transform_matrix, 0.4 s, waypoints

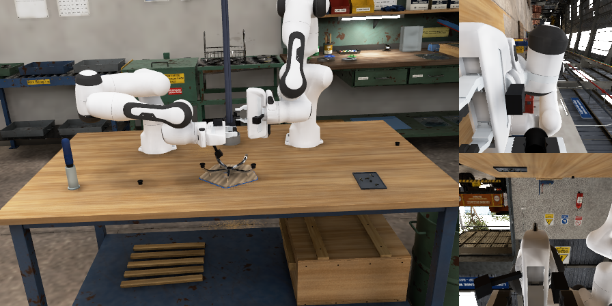R 413 17 952, 0 100 0, -100 0 0, 42. L 412 37 1022, 0 -100 0, 0 0 100, 16. Camera 2078 5 1493, -93 -1 -36, 1 100 -4
right matrix: -0.002 -1.000 -0.004 0.413 0.003 -0.004 1.000 0.017 -1.000 0.002 0.003 0.952; gripper: 0.042
left matrix: 1.000 0.003 -0.003 0.412 -0.003 -0.004 -1.000 0.037 -0.003 1.000 -0.004 1.022; gripper: 0.016

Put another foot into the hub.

right matrix: -0.002 -1.000 -0.004 0.413 0.003 -0.004 1.000 0.016 -1.000 0.002 0.003 0.952
left matrix: 1.000 0.002 0.003 0.413 0.003 -0.002 -1.000 0.024 -0.002 1.000 -0.002 1.022; gripper: 0.000
